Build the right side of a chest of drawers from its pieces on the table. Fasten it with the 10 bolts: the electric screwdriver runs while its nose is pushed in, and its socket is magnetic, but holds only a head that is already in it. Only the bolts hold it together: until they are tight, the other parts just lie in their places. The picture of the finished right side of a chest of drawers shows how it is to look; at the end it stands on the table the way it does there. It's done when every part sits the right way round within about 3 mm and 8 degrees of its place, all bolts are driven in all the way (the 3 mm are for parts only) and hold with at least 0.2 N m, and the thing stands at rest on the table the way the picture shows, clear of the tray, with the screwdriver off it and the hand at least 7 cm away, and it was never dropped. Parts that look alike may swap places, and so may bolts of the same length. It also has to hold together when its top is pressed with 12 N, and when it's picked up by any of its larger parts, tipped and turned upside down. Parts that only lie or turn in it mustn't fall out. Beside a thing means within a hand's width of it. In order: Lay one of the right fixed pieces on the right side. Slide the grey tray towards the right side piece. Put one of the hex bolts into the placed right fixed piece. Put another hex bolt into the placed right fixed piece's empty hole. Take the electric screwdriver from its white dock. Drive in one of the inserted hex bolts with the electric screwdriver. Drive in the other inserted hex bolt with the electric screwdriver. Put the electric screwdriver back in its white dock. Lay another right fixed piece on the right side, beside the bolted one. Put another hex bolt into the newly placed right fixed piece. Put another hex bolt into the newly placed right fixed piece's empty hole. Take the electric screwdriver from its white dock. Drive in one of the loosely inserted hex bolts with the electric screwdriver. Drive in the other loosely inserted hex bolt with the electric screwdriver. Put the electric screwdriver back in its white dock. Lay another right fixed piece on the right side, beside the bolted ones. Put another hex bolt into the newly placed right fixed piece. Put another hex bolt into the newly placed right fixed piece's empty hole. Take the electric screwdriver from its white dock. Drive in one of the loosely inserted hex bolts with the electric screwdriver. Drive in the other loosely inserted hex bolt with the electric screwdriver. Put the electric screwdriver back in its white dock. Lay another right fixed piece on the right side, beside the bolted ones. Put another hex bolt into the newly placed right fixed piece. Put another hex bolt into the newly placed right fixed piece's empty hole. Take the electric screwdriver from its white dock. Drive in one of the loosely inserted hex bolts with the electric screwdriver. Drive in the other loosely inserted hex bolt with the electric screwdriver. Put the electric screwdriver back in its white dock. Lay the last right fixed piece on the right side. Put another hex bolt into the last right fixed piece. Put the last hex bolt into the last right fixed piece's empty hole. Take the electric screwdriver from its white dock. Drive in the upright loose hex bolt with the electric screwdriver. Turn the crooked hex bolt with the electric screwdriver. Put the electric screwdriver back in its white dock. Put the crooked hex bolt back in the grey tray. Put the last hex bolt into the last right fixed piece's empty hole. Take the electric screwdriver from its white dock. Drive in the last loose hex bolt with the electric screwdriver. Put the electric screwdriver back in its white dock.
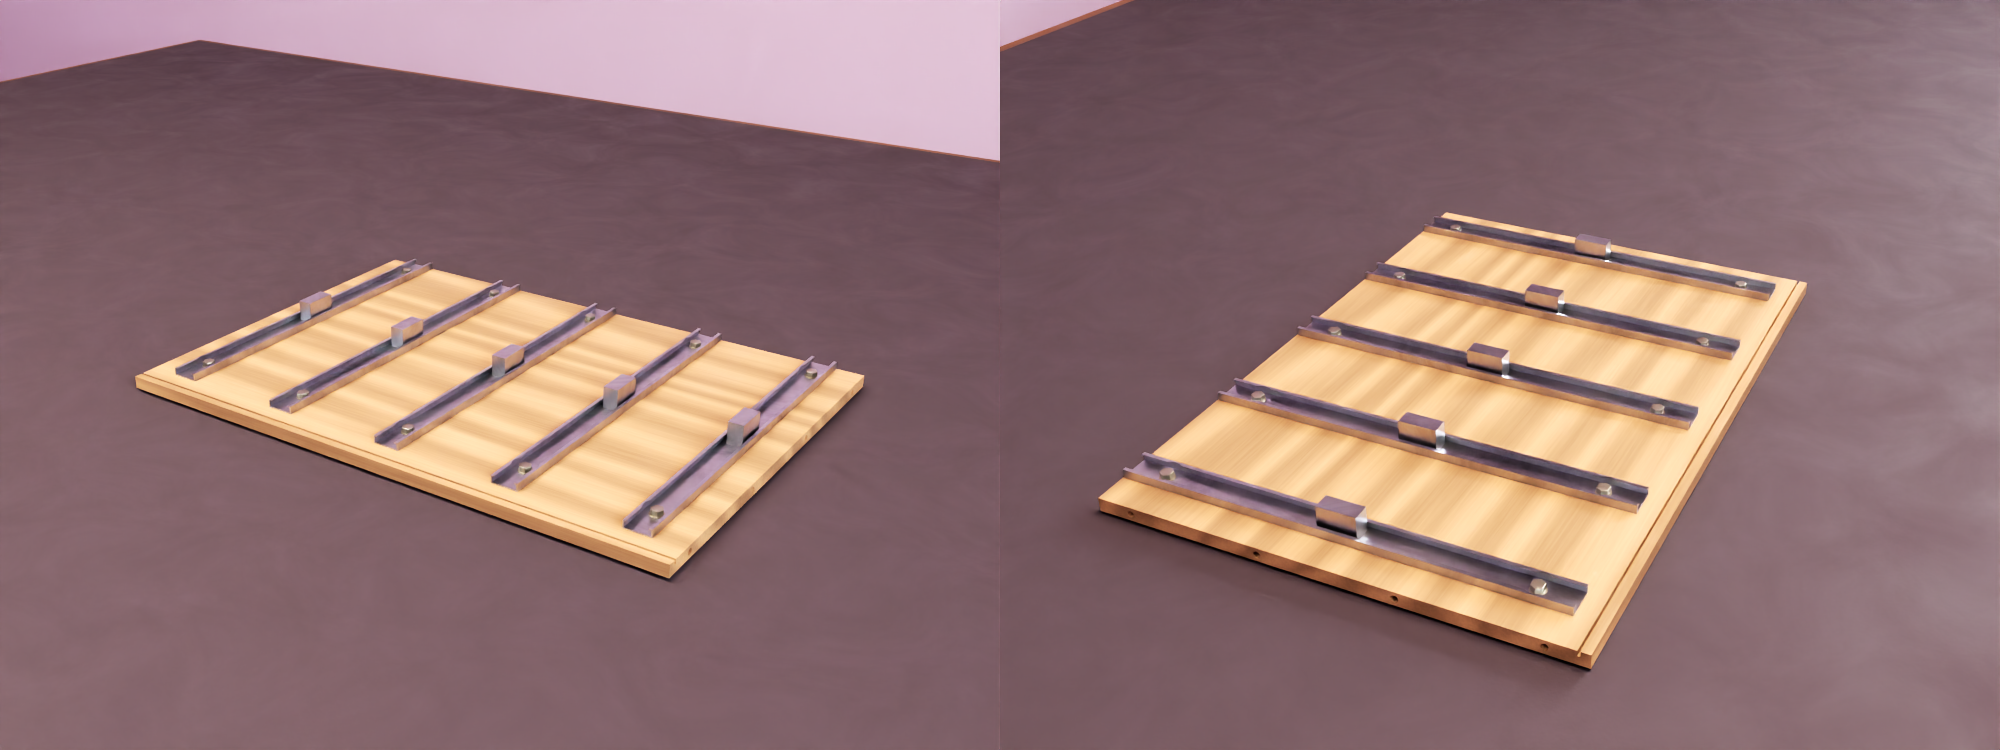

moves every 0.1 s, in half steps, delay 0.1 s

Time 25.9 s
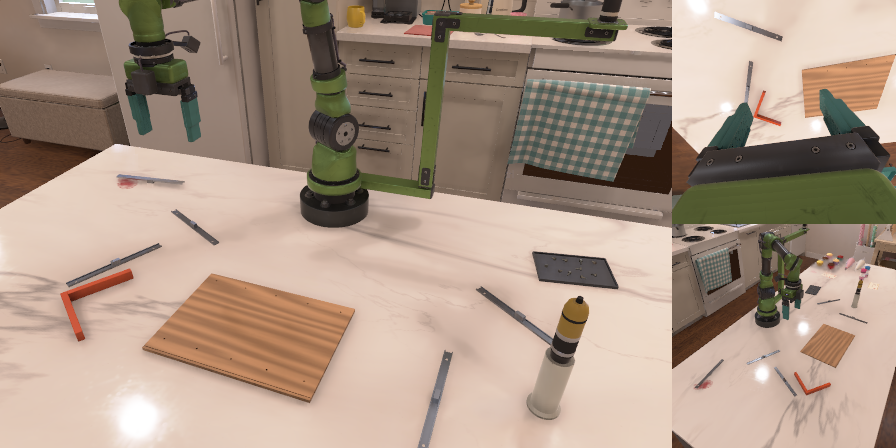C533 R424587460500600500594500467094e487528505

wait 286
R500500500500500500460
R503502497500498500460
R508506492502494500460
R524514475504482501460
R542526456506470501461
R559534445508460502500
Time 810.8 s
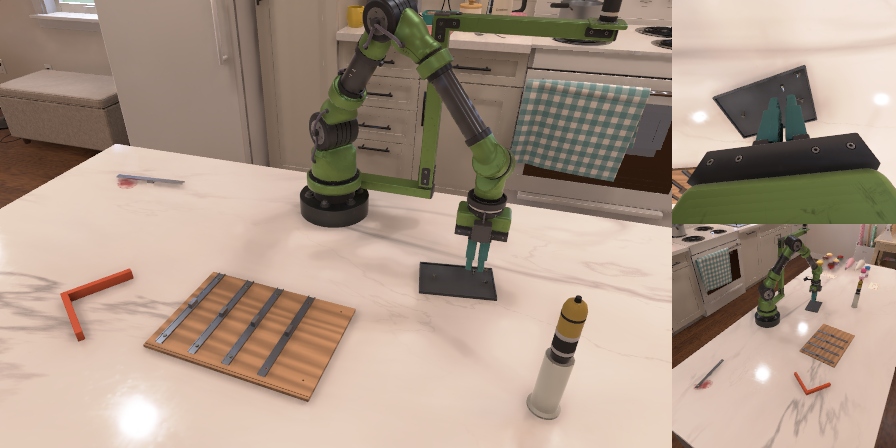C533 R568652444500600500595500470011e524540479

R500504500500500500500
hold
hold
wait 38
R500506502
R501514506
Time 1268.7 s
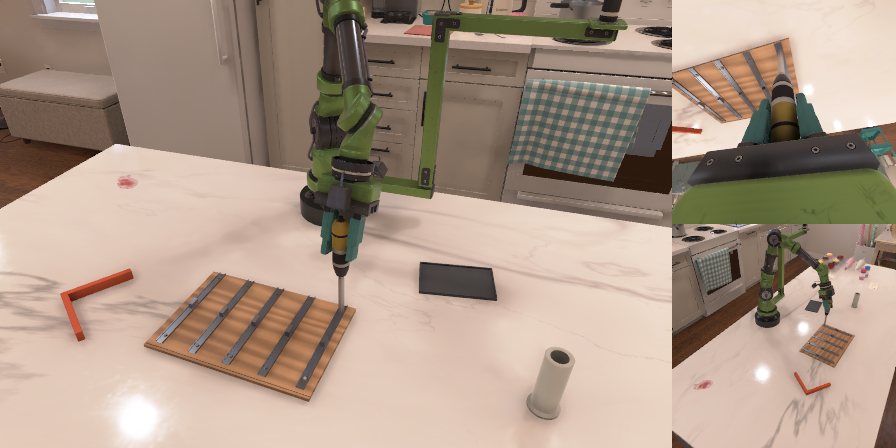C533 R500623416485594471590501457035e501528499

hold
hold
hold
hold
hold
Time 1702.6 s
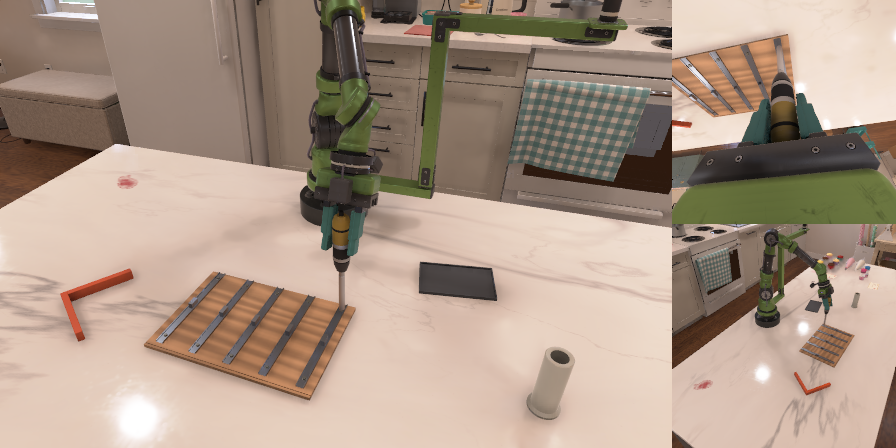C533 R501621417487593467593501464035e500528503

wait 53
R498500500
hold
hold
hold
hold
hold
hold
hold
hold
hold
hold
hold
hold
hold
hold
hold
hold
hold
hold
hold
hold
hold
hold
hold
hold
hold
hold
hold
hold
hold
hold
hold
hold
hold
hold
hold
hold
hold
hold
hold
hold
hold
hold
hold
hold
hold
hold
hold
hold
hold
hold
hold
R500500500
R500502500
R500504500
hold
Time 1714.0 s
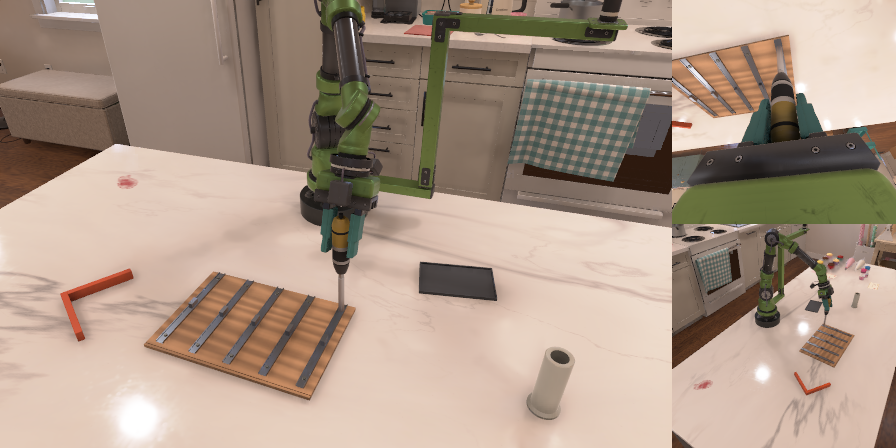C533 R500622417486593467593501464035e500528502

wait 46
R500502500
R500504500
R498508500
R498512500
R498512500
R500510502
R498510502
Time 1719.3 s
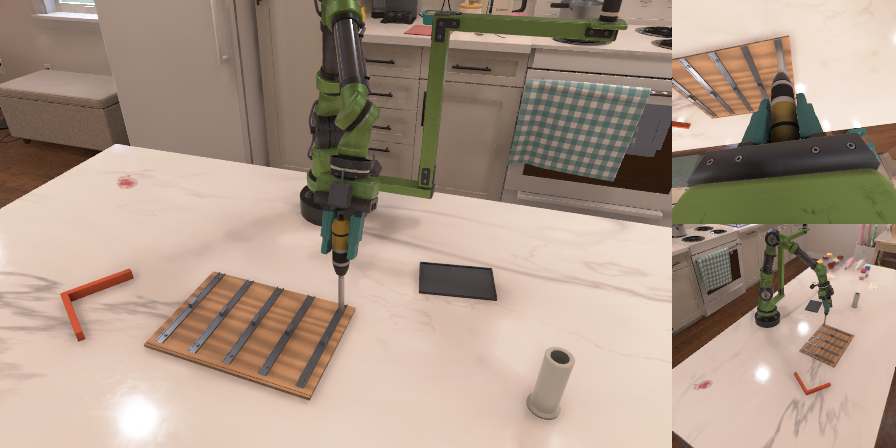C533 R500623417487593467594501466035e500528501

hold
hold
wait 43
R500508500
R500504500
R498498500500502500500
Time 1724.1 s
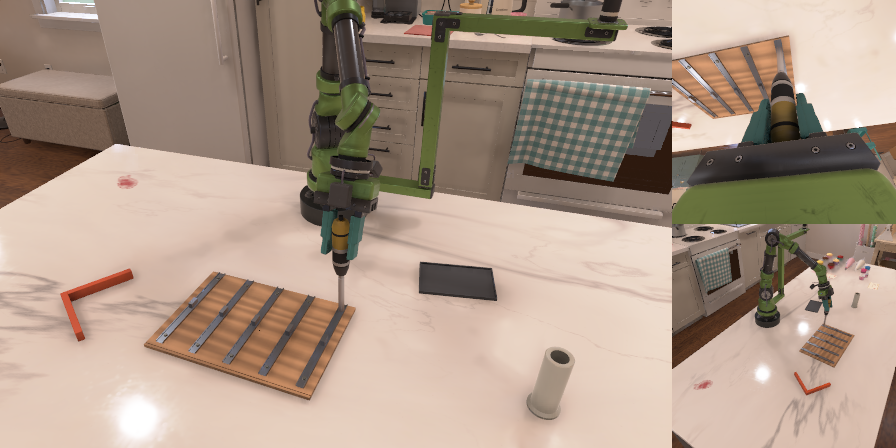C533 R500623417486593467593501464035e501528501

R493498492507502497500
R489500483513500495500
R489504475520500494500
R490506469522500493500
R490508469524500491500
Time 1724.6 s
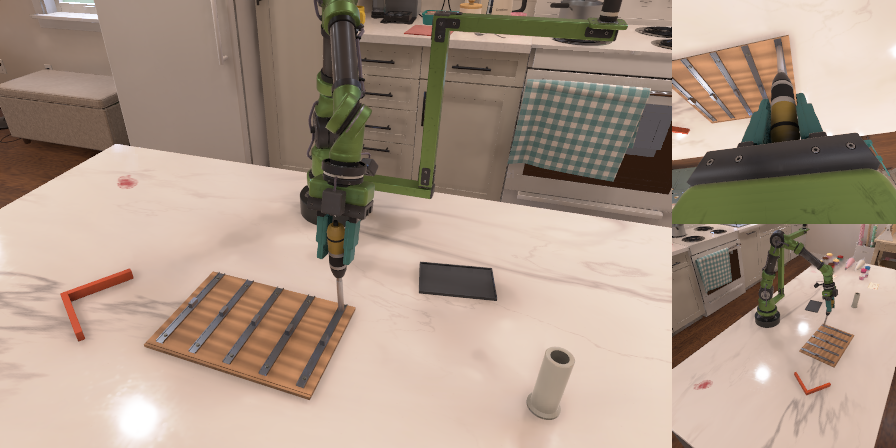C533 R499623413491597479593501464035e501529495

R492508470523500491500
R492510472521500490500
R491510476518500492500
R492508480514500493500
R495506485511500494500
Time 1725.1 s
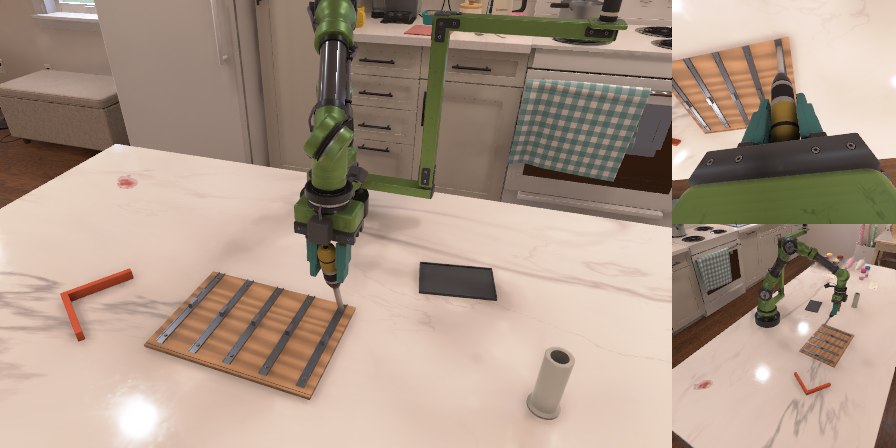C533 R496625406499600502594501465035e500536477

R496502489507500497500
R497496493502502498500
R498486498498502500500
R499478504
R501478504498498500500
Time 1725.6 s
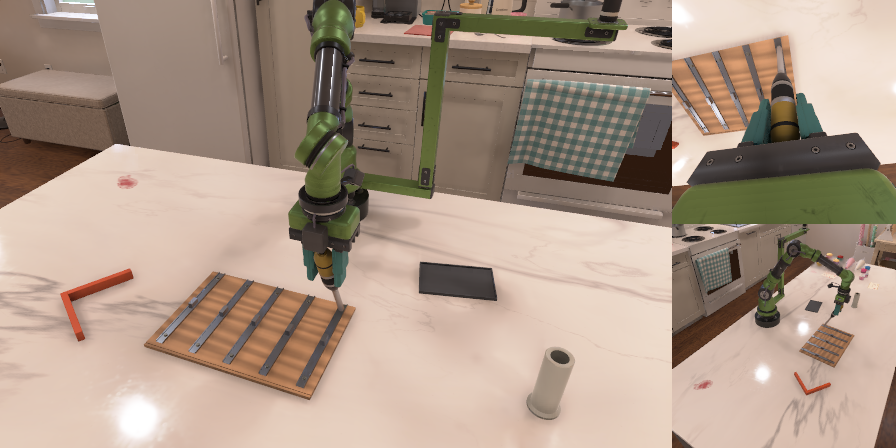C533 R495624404501600506593501464035e499539472

R504482499498496500500
R519472486496490501500
R541460472491480502500
R562458458487466503500
R579464448483456502500
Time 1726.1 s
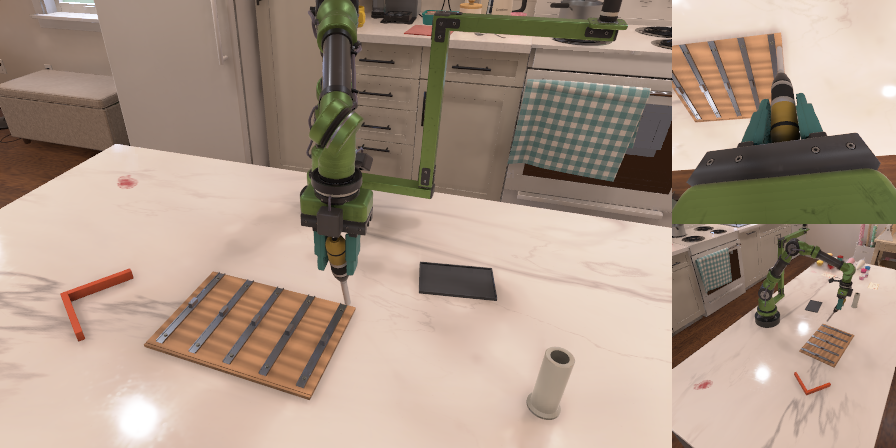C533 R501616400500600501597500475035e501537475

R588464444482454500500
R594462445480456500500
R597460450480456498500
R599460452480458498500
R602460455479460495500
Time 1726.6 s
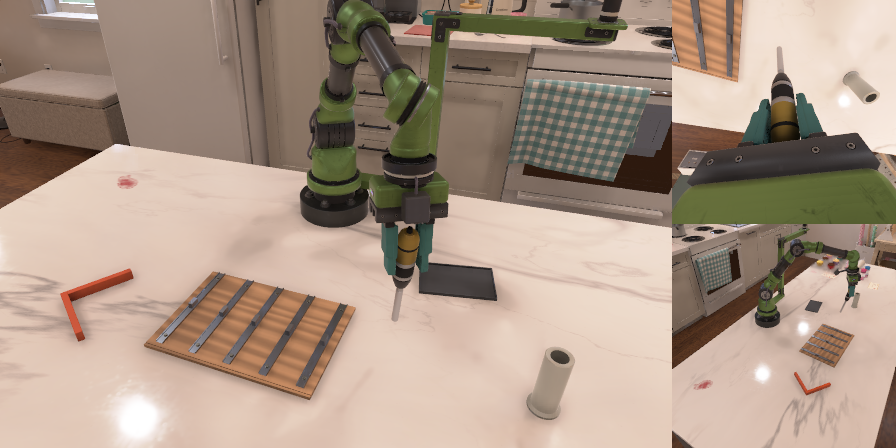C533 R526606386503599483598500517035e506540471

R606462458479462493500
R607460460479464493500
R610460465479466493500
R611462469479468491500
R608468475481470492500
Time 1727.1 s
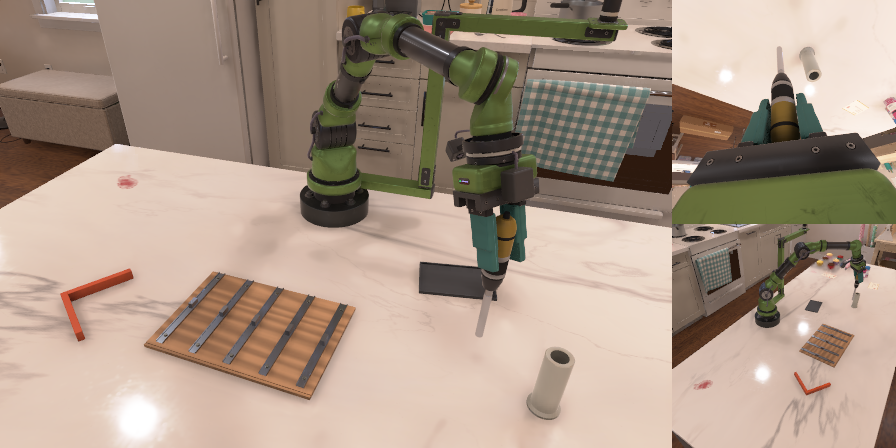C533 R555596375516593468587502550035e514546465

R597484476483474492500
R584498482485478493500
R550504488491488494500
R517502496497496497500
hold
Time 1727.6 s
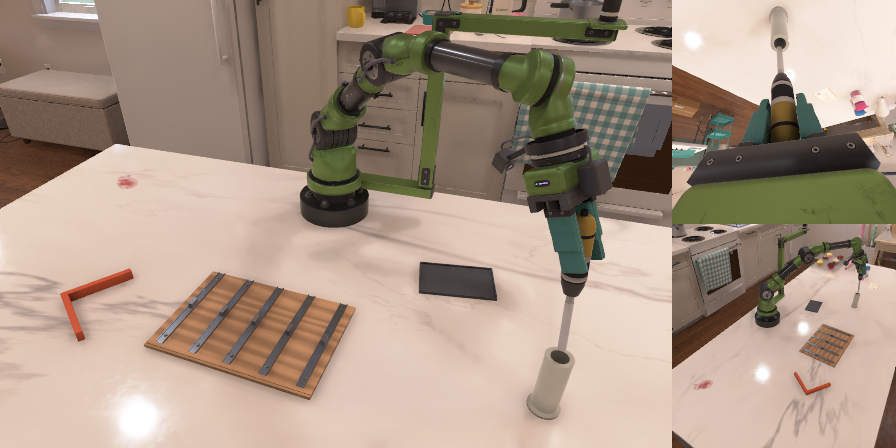C533 R576594370528588461576504565035e522553460

hold
hold
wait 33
R500500502
R502506502502500500500
R504522501503500503500
